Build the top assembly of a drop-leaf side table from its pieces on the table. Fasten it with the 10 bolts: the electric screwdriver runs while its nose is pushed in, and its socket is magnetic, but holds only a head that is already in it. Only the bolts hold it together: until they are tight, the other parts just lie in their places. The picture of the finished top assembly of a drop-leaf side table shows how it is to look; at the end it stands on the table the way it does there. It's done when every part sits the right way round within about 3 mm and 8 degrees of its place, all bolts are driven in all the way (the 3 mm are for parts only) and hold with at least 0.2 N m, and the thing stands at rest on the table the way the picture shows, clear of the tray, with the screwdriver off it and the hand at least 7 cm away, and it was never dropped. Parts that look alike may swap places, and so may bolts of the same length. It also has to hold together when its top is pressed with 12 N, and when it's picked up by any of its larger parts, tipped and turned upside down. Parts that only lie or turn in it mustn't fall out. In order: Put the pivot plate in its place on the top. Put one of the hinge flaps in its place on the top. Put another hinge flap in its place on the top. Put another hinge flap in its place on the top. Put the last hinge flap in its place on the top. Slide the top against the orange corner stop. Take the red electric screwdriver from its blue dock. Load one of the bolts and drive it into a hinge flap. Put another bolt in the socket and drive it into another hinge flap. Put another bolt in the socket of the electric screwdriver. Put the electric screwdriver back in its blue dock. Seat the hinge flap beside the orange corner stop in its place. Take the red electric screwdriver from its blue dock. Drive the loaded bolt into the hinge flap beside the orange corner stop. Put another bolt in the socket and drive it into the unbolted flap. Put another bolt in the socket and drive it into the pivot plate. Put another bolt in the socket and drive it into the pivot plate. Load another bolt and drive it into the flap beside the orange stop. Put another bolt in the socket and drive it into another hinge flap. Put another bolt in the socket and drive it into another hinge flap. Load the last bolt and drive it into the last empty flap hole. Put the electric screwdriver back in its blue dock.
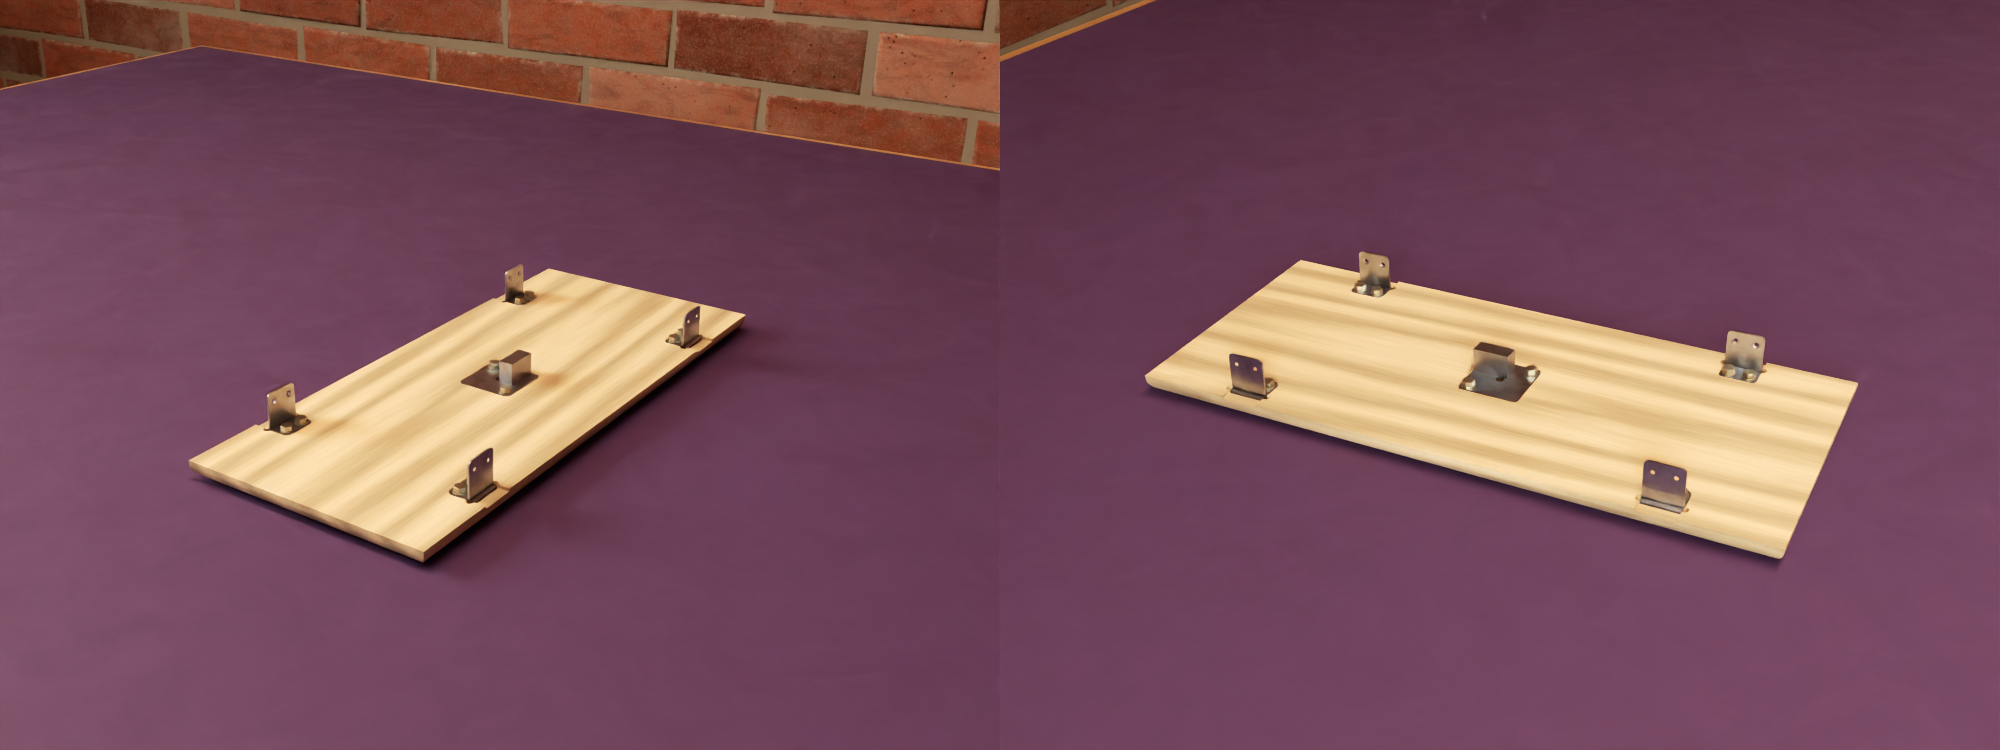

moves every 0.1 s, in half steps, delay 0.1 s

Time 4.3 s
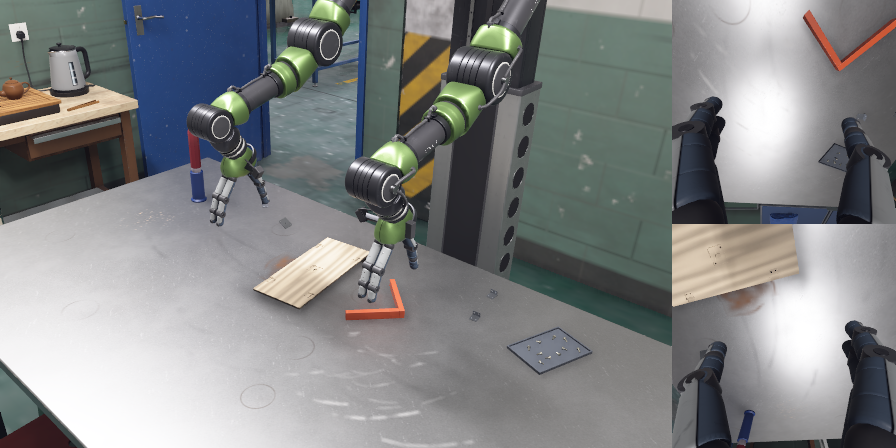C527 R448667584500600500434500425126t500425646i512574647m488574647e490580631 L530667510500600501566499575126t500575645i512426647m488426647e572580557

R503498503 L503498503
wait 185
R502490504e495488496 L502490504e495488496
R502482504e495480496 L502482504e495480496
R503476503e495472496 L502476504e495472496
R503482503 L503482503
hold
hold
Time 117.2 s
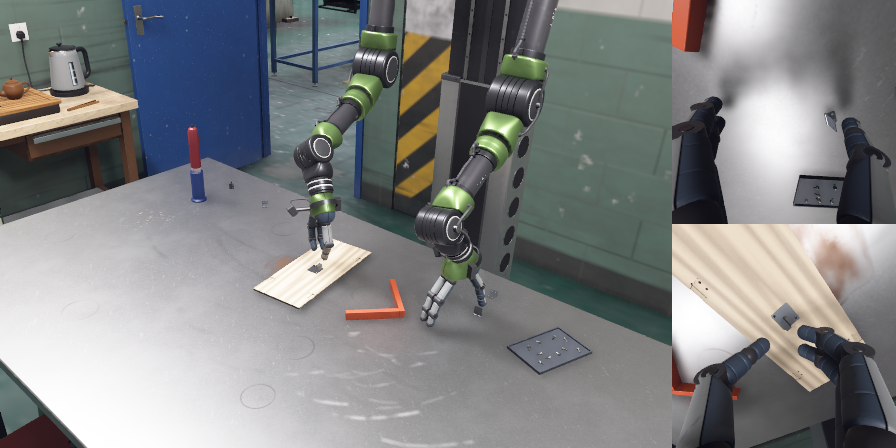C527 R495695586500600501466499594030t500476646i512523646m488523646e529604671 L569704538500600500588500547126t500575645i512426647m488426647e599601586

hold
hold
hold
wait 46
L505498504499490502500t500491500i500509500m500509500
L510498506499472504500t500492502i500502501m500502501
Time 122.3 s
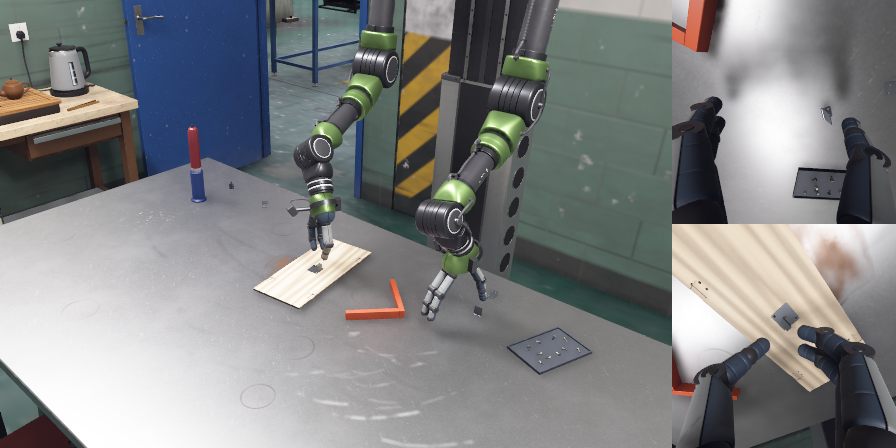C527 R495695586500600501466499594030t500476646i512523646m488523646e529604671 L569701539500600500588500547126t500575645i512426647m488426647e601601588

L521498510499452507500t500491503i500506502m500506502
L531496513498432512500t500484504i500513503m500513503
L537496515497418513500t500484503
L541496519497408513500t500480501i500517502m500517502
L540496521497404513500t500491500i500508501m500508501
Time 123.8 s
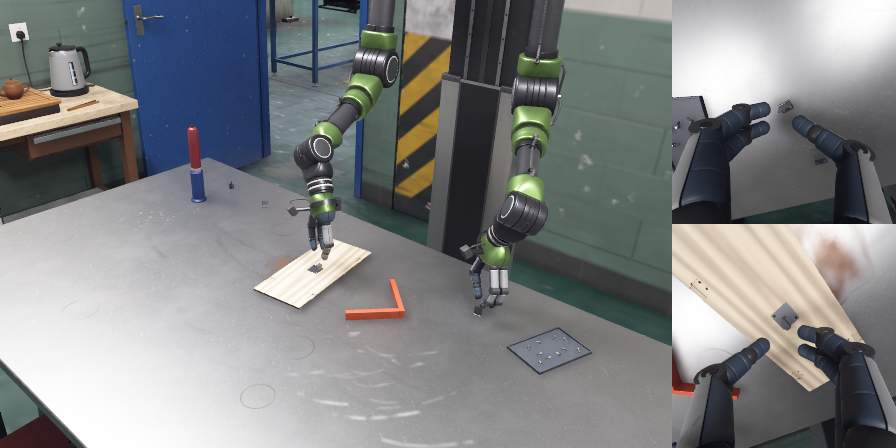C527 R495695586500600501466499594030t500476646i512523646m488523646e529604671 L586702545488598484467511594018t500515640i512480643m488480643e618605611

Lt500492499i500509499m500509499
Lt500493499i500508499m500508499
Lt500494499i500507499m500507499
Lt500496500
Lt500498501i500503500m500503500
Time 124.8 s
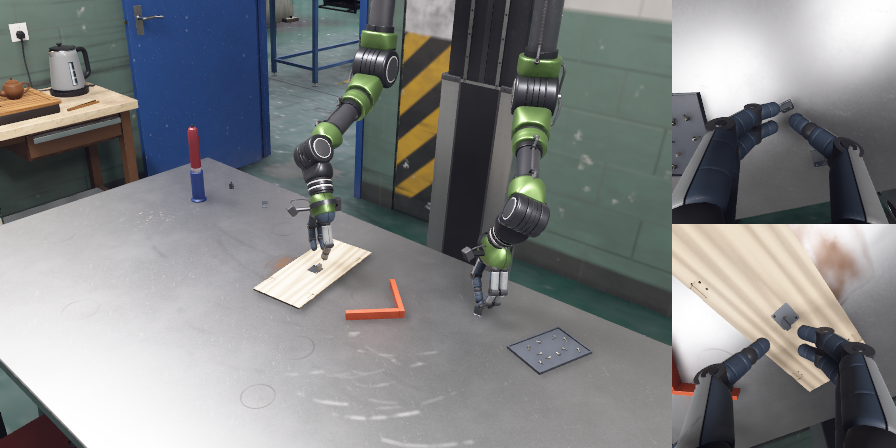C527 R495695586500600501466499594030t500476646i512523646m488523646e529604671 L586703545487598484466511593012t500515645i512486646m488486646e618605611

Li500499500m500499500
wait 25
L500502500
L497510497
L494518495
L495522496
L497520497
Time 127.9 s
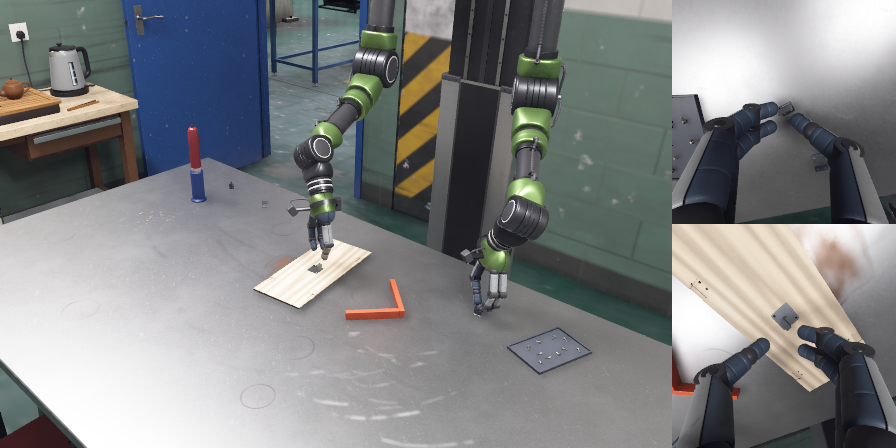C527 R495695586500600501466499594030t500476646i512523646m488523646e529604671 L586705545488598484466511593013t500516646i512485647m488485647e617605610

L500516500
L500512500
hold
hold
hold
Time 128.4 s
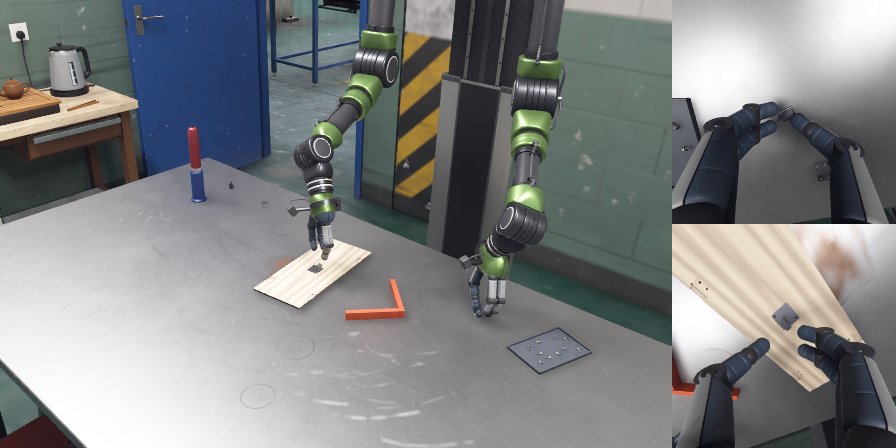C527 R495695586500600501466499594030t500476646i512523646m488523646e529604671 L585708544487598484466511593013t500516646i512485647m488485647e617605607

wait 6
Lt500501500
hold
Lt500497500i500503500m500503500
Lt500495500i500505500m500505500
hold
Lt500495500i500505500m500505500
Lt500495500i500505500m500505500
Lt500495500i500505500m500505500
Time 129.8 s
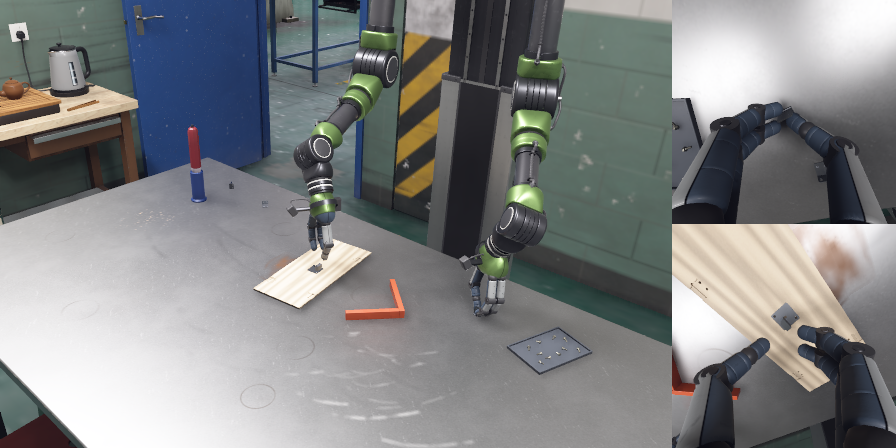C527 R495695586500600501466499594030t500476646i512523646m488523646e529604671 L585708544487598484466511593002t500510646i512491647m488491647e617605607

Lt500499500i500501500m500501500
Lt500496499i500503499m500503499
Lt500493497i500506498m500506498
Lt500492496i500507497m500507497
Lt500493497
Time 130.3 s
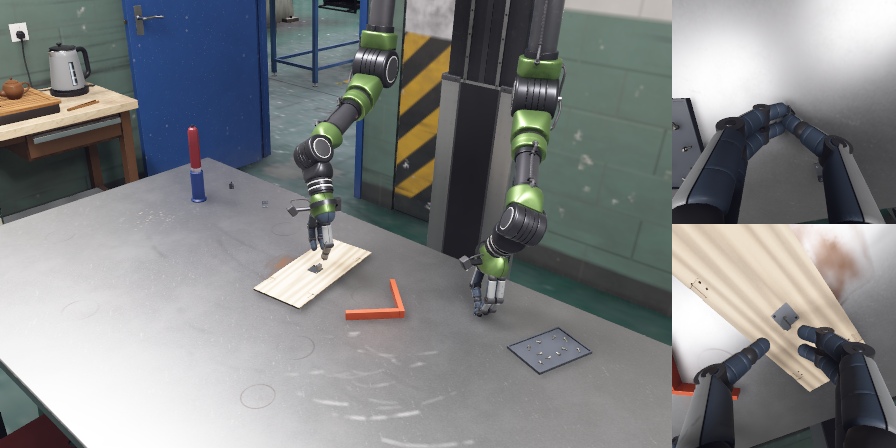C527 R495695586500600501466499594030t500476646i512523646m488523646e529604671 L585708544487598484466511593000t500505645i512495646m488496646e617605607

hold
hold
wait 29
L500494503i500506497
L500488503
L500482503
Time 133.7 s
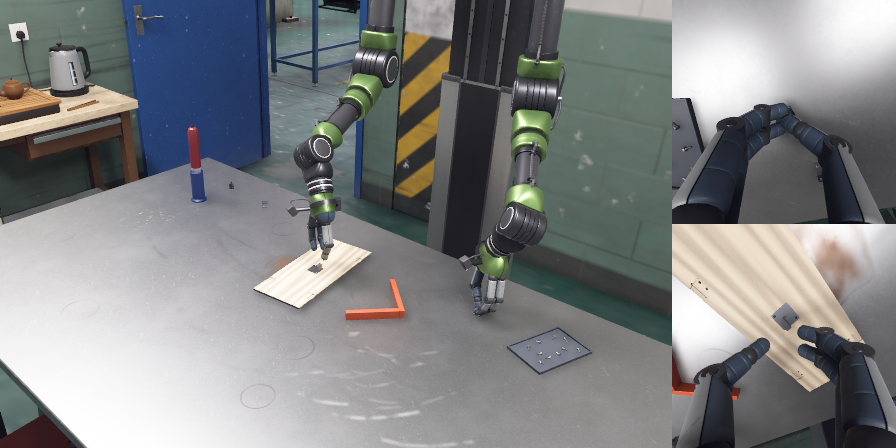C527 R495695586500600501466499594030t500476646i512523646m488523646e529604671 L585707544487598484466511593000t500504644i512496646m488496645e617605607

L502478501i500505498
L502482501
hold
hold
hold
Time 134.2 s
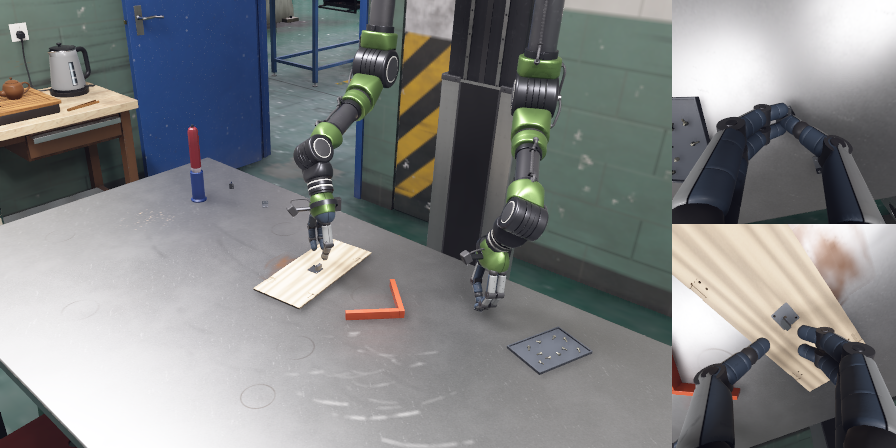C527 R495695586500600501466499594030t500476646i512523646m488523646e529604671 L585704544487598484466511593000t500504644i512496646m488496645e617605609

hold
hold
hold
hold
hold
hold
hold
hold
hold
hold
hold
hold
hold
Li500506497
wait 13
R498498506 L500496503498502499500
R486492517498504499500 L495488506500510497500
R470486532498510499500 L488480511497522495500
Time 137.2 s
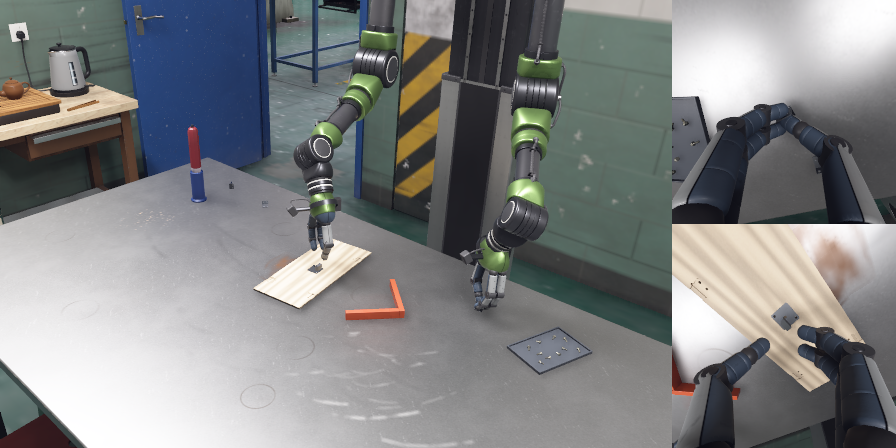C527 R495695586500600501466499594030t500476646i512523646m488523646e529604671 L585704544488598484466511593000t500504644i512496646m488496645e617605609

R456478549498516499500 L477476517497540492500
R447474560500520500500 L469478524495554488500
R445474561500520500500 L464486530495568485500
R452478554500516500500 L460492534494576482500
R467486535500510500500 L459496536494582482500
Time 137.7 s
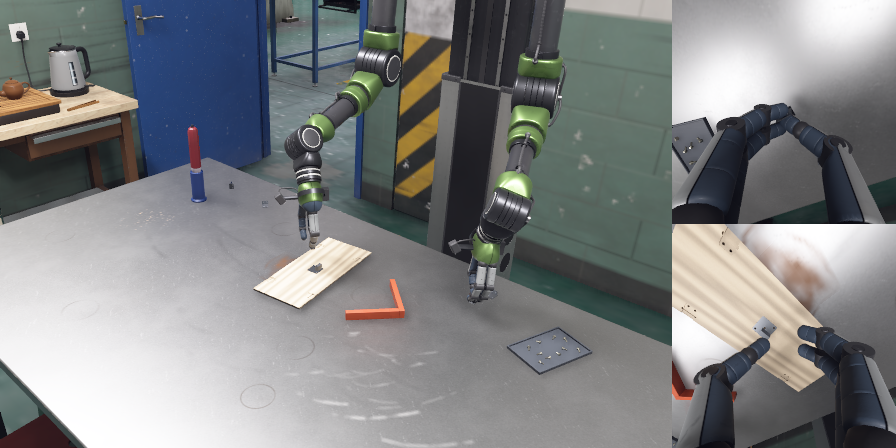C527 R487691595500600500476500597030t500476646i512523646m488523646e531604676 L581701548490598484493515599000t500504644i512496646m488496645e618605610

L458498537497584482500
L457498535497584482500
L457498535499584483500
L457496535499584483500
L458496537499584483500
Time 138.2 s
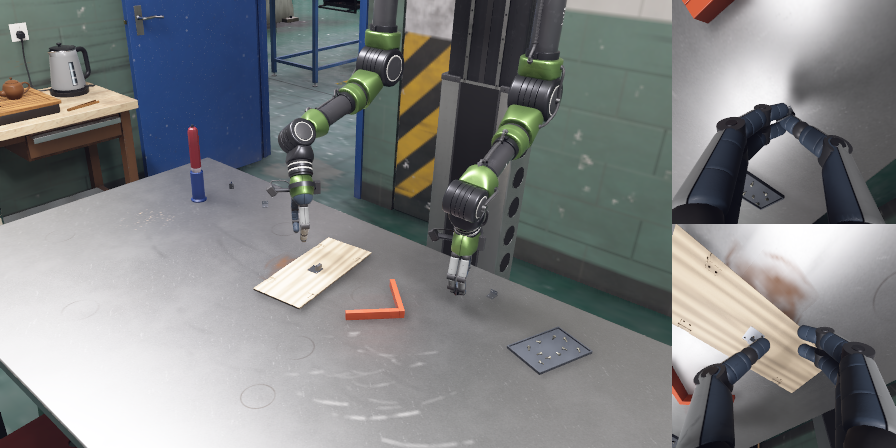C527 R483690599501600500480500598030t500476646i512523646m488523646e532605678 L572700555494599486549515586000t500504644i512496646m488496645e617605607

L458498537499584483500
L458500537499584483500
L456498536500586484500i500505498
L458498537500586484500
L459498536502586486500
